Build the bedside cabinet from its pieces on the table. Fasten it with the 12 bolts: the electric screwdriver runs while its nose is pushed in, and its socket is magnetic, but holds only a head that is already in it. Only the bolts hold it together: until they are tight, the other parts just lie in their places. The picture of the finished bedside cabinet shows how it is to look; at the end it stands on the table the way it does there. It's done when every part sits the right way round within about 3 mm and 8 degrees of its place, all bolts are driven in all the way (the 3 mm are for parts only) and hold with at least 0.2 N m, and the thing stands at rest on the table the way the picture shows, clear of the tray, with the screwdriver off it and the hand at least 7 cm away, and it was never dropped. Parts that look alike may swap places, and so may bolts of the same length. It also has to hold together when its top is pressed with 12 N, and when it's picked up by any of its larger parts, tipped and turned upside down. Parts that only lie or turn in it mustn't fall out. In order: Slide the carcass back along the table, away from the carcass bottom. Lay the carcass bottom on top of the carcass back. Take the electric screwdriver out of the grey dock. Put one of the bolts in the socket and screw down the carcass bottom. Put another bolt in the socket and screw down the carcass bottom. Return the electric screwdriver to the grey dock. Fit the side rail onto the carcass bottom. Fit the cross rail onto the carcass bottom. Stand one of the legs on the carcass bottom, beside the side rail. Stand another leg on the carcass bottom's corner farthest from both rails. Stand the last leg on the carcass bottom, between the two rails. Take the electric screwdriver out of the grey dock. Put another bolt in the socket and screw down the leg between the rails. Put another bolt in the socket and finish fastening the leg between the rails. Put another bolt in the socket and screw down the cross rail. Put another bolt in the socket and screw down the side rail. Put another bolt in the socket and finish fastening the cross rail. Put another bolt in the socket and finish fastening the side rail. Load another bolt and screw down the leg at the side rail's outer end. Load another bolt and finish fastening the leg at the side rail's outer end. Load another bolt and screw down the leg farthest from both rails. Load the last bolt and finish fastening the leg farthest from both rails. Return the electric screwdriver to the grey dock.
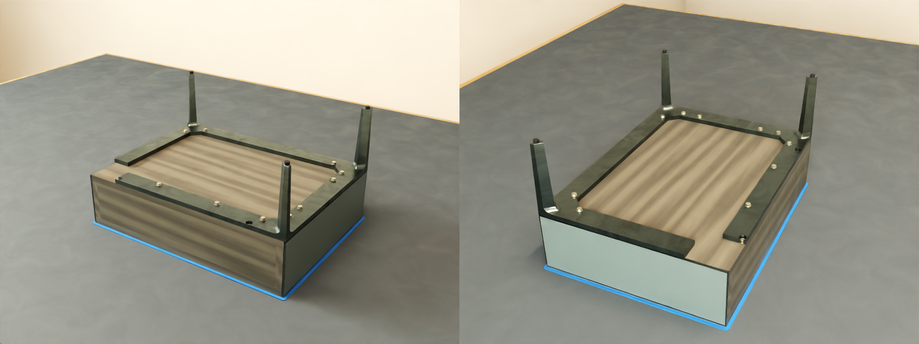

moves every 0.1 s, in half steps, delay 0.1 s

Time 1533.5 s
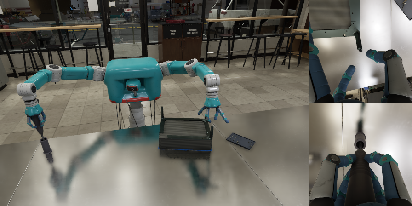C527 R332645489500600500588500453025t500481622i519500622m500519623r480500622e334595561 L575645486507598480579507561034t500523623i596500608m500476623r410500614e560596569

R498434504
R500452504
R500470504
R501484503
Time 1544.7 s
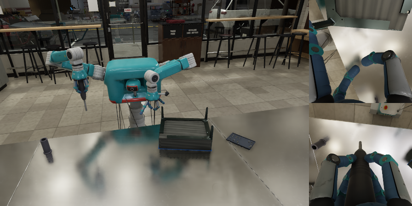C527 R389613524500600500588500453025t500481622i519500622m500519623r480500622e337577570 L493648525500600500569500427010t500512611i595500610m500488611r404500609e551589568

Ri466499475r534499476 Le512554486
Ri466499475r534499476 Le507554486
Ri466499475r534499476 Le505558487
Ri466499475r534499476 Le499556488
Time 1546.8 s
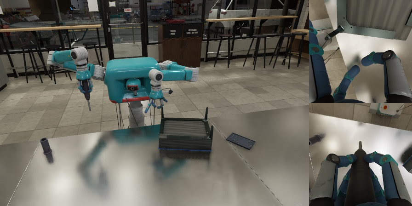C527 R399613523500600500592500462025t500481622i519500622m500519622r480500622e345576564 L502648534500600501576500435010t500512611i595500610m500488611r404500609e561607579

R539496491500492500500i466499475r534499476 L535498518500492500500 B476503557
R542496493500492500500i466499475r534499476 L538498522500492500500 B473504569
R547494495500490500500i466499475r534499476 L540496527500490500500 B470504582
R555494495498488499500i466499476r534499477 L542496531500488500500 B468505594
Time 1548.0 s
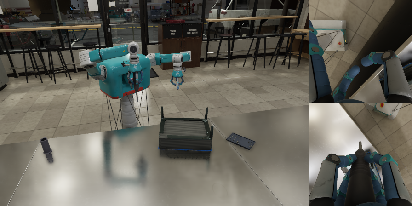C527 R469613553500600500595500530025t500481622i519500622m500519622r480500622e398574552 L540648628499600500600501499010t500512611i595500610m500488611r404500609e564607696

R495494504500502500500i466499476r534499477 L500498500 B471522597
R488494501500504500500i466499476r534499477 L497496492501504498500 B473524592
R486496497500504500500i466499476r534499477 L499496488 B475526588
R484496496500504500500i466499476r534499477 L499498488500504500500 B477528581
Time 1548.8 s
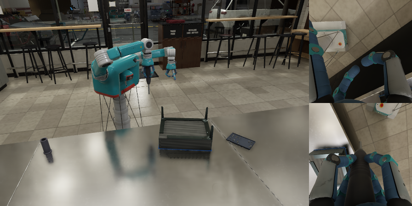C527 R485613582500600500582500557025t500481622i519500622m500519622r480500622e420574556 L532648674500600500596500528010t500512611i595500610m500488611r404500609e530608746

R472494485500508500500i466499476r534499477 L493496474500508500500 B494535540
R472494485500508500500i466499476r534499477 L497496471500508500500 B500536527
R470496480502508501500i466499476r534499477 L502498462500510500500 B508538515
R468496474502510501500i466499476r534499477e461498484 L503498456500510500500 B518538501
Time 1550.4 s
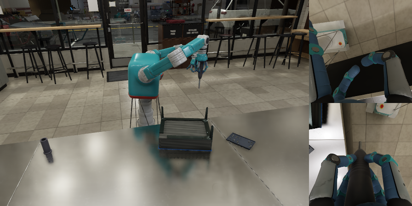C527 R590613606500600500553500585025t500481622i519500622m500519622r480500622e549574554 L596648709500600500577500564010t500512611i595500610m500488611r404500609e563608773

R492494498i466499476m499464472r534498476 L499498497500502500500 B554546519
R489492494501502498500i466498476m499464472r534498476 L498496495498504499500 B548547514
R485492490501504498500i466498476m499464472r534498476 L500494491498504499500 B540548507
R484494487500506500500i466498476m499464473r534498477 L503494486500504500500 B531548501
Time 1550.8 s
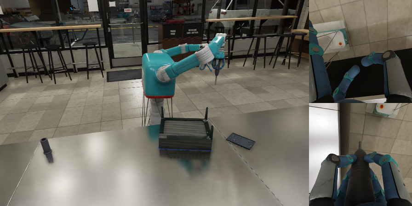C527 R621613619500600500544500590025t500481622i518500622m500519622r480500622e583574561 L616648723499600500570501571010t500512611i595500610m500488611r404500609e574608781

R481494484500506500500i466498476m499464473r534498477 L502494483501506498500 B522549495
R482494482500506500500i466498476m499464472r534498476 L504496484501506498500 B512550488
R482494479500506500500i466498476m499464472r534498476 L506496480500506500500
R482494475499506497500i466498476m499464472r534498476 L506494476500506500500 B499551473
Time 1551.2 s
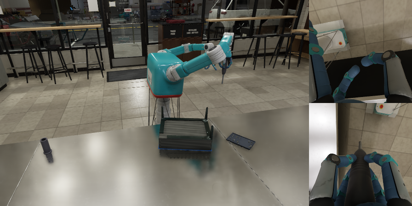C527 R630613622499600500544500590025t500481622i518500622m500519622r480500622e588575559 L625648725499600500570501571010t500512611i595500610m500488611r404500609e584608779

R485494477501504498500i466498476m499464472r534498476 L500494475 B499549488
R504496509500498500500i466498476m499464473r534498477 L496498512501496498500 B503547495
R510496516i466498476m499464473r534498477 L501504516500498500500 B506547475
R489496474500506500500i466498476m499464472r534498476 L509498473500506500500 B509547453
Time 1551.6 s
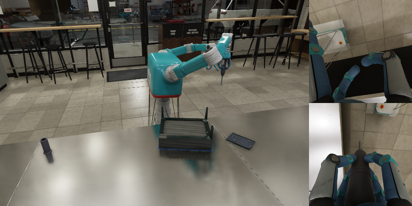C527 R628613618500600500548500588025t500481622i518500622m500519622r480500622e588575558 L628649722500600500573500569010t500512611i595500610m500488611r404500609e587608778

R464494439500512500500i466498476m499464472r534498476 L510490438500514500500 B510546440
R465494446500512500500i467498476m499464472r534498476 L513496441500514500500 B511544433
R476496463500510500500i467498476m499464472r534498476 L511500458500510500500 B514542426
R481496467500508500500i467498476m499464472r534498476 L509498462500508500500 B516540418
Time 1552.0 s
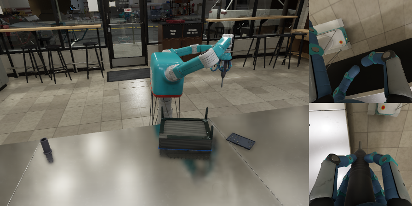C527 R620612599500600500563500578025t500481622i518500622m500519622r480500622e572577545 L639648701499600500584500554010t500512611i595500610m500488611r404500609e608607761

R481496467500508500500i467498476m499464472r534498476 L504496462500506500500 B516538413
R477494475500506500500i467498476m499464472r534498476 L498496470499506497500 B517535411
R483494480500504500500i467498476m499464472r534498476 L498496474 B518531407
R487496477499504502500i467498476m499464472r534498476 L499498472500504500500 B520529401
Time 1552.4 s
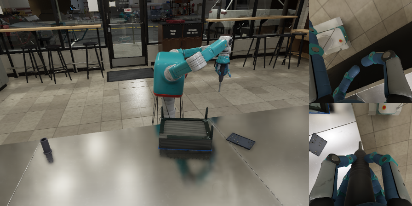C527 R609613578500600500579500562025t500481622i518500622m500519622r480500622e550579537 L650648674500600500594500533010t500512611i595500610m500488611r404500609e631607738

R481496476500504500500i467498476m499464472r534498476 L493498469 B521526397
R479494480500504500500i467498476m499464472r534498476 L491496473500504500500 B521522396
R482494482i467498476m499464472r534498476 L491496477 B523518394
R487496482i467498476m499464472r534498476 L490496479 B524514392
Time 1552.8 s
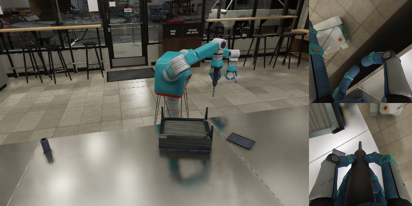C527 R591613559500600500592500540025t500481622i518500622m500519622r480500622e524581535 L655648641500600500600500509010t500512611i595500610m500488611r404500609e651607708

R486496484500502500500i467498476m499464472r534498476 L490498479500502500500 B525511389
R481494485i467498476m499464472r534498476 L485496481 B527507389
R484494487i467498476m499464472r534498476 L488496485 B528503390
R489496487i467498476m498464472r534498476 L490498486 B528499390
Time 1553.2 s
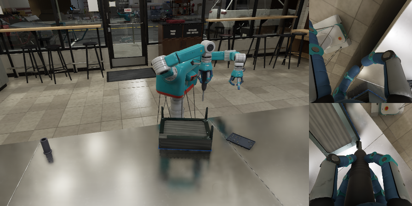C527 R568612544500600500599500514025t500481622i518500622m500519622r480500622e496582541 L651648606500600501598501483010t500512611i595500610m500488611r404500609e665606671

R489496490i467498476m498464472r534498476 L489498492 B528496396
R499494493498498499500i467498476m498464472r534498476 L494494503498498499500 B529491409
R523494487500492500500i467498476m498464472r534498476 L508496511500492500500 B530488424
R534496482500490500500i467498476m498464472r534498476e531486489 L520498517500488500500 B530486436
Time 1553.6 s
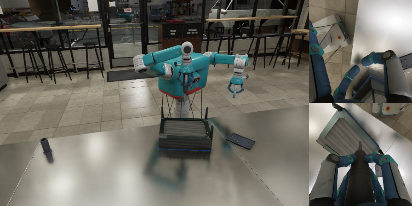C527 R540613538500600500599500487025t500481622i518500622m500519622r480500622e474583554 L637648575500600500590500456010t500512611i595500610m500488611r404500609e669606639

R540496485500488500500i467498476m498464472r534498476 L527498521500488500500 B528484448
R534494486500490500500i467498476m498464472r534498476 L524496519500490500500 B526482452
R521494486500492500500i467498476m498464472r534498476 L514496512500494500500 B524480456
R511494488i467498476m498464472r534498476 L505498507500496500500 B521477460
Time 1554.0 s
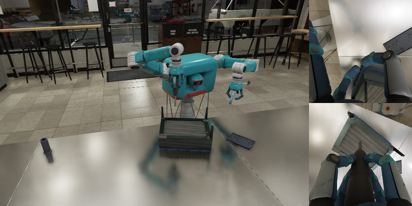C527 R524613530500600500595500469025t500481622i518500622m500519622r480500622e464580565 L626648549500600500581500441010t500512611i595500610m500488611r404500609e674607599

R507494490498496499500i467498476m498464472r534498476 L503498506500496500500 B518475465
R507494490498496499500i467498476m498464472r534498476 L506496505500496500500 B516473471
R507496490500496500500i467498476m498464472r534498476 L508496506500494500500 B514471475
R507496490500496500500i467498476m498464472r534498476 L508496506 B512470480
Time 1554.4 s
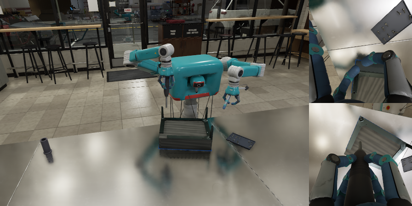C527 R511613528500600500590500457025t500481622i518500622m500519622r480500622e457580573 L614648533500600501572500431010t500512611i595500610m500488611r404500609e670607575

R509494491500494500500i467498476m498464472r534498476 L508496506500496500500 B510468486
R512494490i467498476m498464472r534498476 L510496507500494500500 B507467492
R513494489499496502500i467498476m498464472r534498476 L514496507500494500500 B505465498
R516492490499494502500i467498476m498464472r534498476 L516496508499496502500 B504464502
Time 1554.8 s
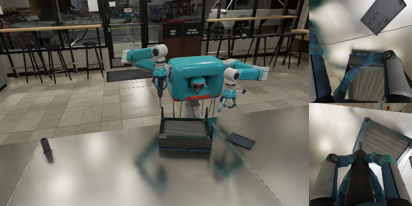C527 R504613526500600500587500451025t500481622i518500622m500519622r480500622e456579576 L607648525500600501568500427010t500512611i595500610m500488611r404500609e668607562

R513494493500494500500i467498476m498464472r534498476 L513496509499496502500 B503464507
R513496493i467498476m498464472r534498476 L511498508500496500500 B501463508
R508496497500498500500i467498476m498464472r534498476 L509498505
R500494504i467498476m498464472r534498476 L501496503
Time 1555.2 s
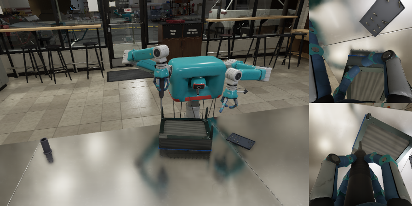C527 R508613522500600500589500455025t500481622i518500622m500519622r480500622e459579571 L612648526500600501571501430010t500512611i595500610m500488611r404500609e673607565

R485494512498502499500i467498476m498464472r534498476 L485496499500504500500
R483496511498504499500i467498476m498464472r534498476 L483498498
Ri467498476m498464472r534498476
R505494503i467498477m498464473r534498476 L503496504
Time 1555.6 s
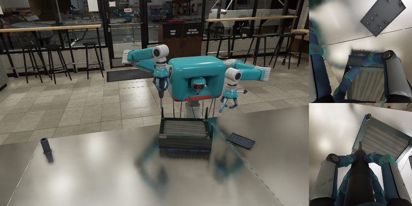C527 R505613524500600500588500453025t500481622i518500622m500519622r480500622e457579575 L608648525500600501569501427010t500512611i595500610m500488611r404500609e670607563

R508494497500498500500i467498477m498464473r534498476 L507496504498498499500
R506496497i467498477m498464473r534498476 L507498504
Ri467498477m498464473r534498476
Ri467498477m498464473r534498476 L499496502 B500500500
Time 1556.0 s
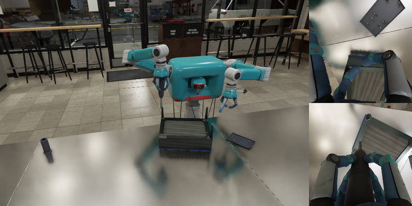C527 R506613524500600500589500454025t500481622i518500622m500519622r480500622e458579574 L609648526500600500569500428010t500512611i595500610m500488611r404500609e671607563

R498494504i467498477m498464473r534498476
Ri467498477m498464473r534498476
Ri467498477m498464473r534498476 L504498502
R503496499i467498477m498464473r534498476
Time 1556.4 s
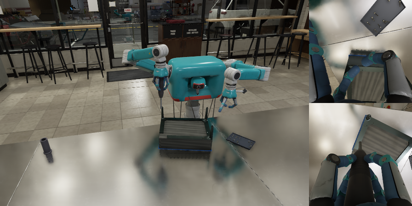C527 R505612525500600500588500453025t500481622i518500622m500519622r480500622e457579574 L609648526500600500569500428010t500512611i595500610m500488611r404500609e670607563

R502496501i468498477m498464473r534498476
Ri468498477m498464473r534498476
Ri468498477m498464473r534498476
Ri468498477m498464473r534498476
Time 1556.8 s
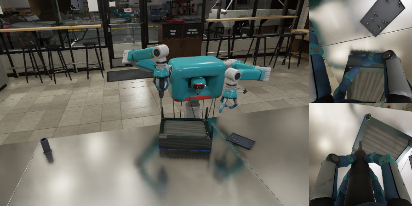C527 R506613524500600500588500453025t500481622i518500622m500519622r480500622e458579574 L609648526500600500569500428010t500512611i595500610m500488611r404500609e671607563

Ri468498477m498464473r534498476
Ri468498477m497464473r534498476 L499496502
R498494504i468498477m497464473r535498476
Ri468498477m497464472r535498475
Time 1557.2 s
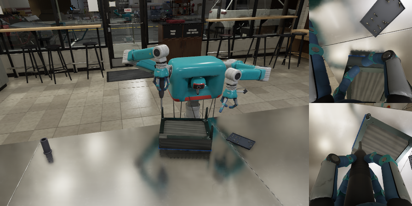C527 R506613524500600500589500454025t500481622i518500622m500519622r480500622e458579574 L609648526500600500569500428010t500512611i595500610m500488611r404500609e671607563

Ri468498477m497464472r535498475
Ri468498477m497464472r534498475
Ri468498477m497464472r534498475
Ri468498477m497464472r534498475
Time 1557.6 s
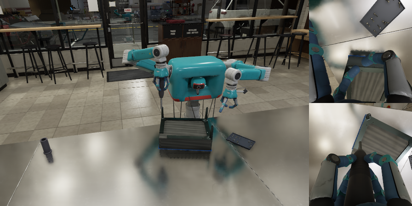C527 R506612524500600500589500454025t500481622i518500622m500519622r480500622e458579574 L609648526500600500569500428010t500512611i595500610m500488611r404500609e671607563

Rt499526483i468498477m497464472r535498475
Ri468498477m497464472r535498475
Rt499526483i468498477m497464472r535498475
Ri468498477m497464472r535498475
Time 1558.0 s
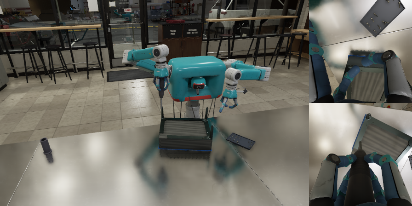C527 R506612524500600500589500454025t500481622i518500622m500519622r480500622e458579574 L609648526500600500569500428010t500512611i595500610m500488611r404500609e671607563

Ri468498477m497464472r535498475
Ri468498477m497464472r535498475
Ri468498477m497464472r535498475
Ri468498477m497464472r535498475
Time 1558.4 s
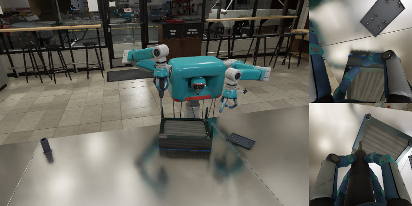C527 R506612524500600500589500454025t500481622i518500622m500519622r480500622e458579574 L609648526500600500569500428010t500512611i595500610m500488611r404500609e671607563

Ri468498477m497464472r535498475
Ri468498477m497464472r535498475
Ri468498477m497464472r535498475
Ri468498477m497464472r535498475
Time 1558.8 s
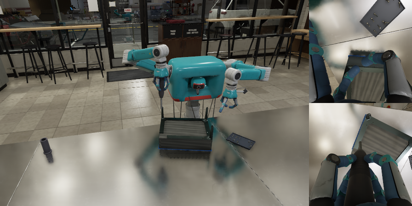C527 R506612524500600500589500454025t500481622i518500622m500519622r480500622e458579574 L609648526500600500569500428010t500512611i595500610m500488611r404500609e671607563

Ri468498477m497464472r535498475
Ri468498477m497464472r535498475
Ri468498477m497464472r535498475
Ri468498477m497464472r535498475
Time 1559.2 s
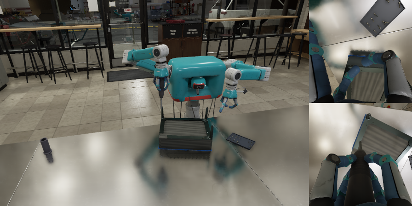C527 R506612524500600500589500454025t500481622i518500622m500519622r480500622e458579574 L609648526500600500569500428010t500512611i595500610m500488611r404500609e671607563

Rt499526483i468498477m497464472r535498475
Rt499526483i468498477m497464472r535498475
Rt499526483i468498477m497464472r535498475
Ri468498478m497464473r535498475
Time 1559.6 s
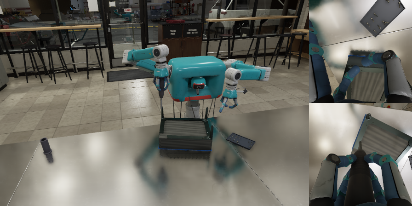C527 R506612524500600500589500454025t500481622i518500622m500519622r480500622e458579574 L609648526500600500569500428010t500512611i595500610m500488611r404500609e671607563

Ri468498478m497464473r535498475
Ri468498478m497464473r535498475
Ri468498478m497464473r535498475
Ri468498478m497464473r535498475 B504500500
